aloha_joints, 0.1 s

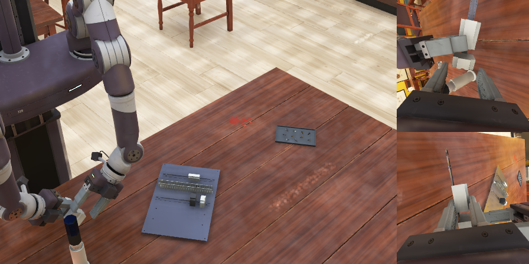R joints 11 53 70 66 77 43 -89, 261 -79 100, -13 70 -70, 12 71 69, 28. L joints -16 44 83 44 87 46 -82, 320 -51 124, -12 -71 -70, 21 67 -71, 61. Torso joints 887. Base. Camera 1251 -468 1218, -57 52 -64, 67 74 1
[-0.282, 0.763, 1.446, 0.763, 1.516, 0.797, -1.423, 0.65, 0.200, 0.929, 1.217, 1.154, 1.352, 0.751, -1.546, 0.30, 0.887, 0.000, 0.000, 0.000]

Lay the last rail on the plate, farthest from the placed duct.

[-0.329, 0.838, 1.433, 0.705, 1.576, 0.795, -1.430, 0.65, 0.201, 0.929, 1.217, 1.154, 1.350, 0.752, -1.546, 0.21, 0.887, 0.000, 0.000, 0.000]
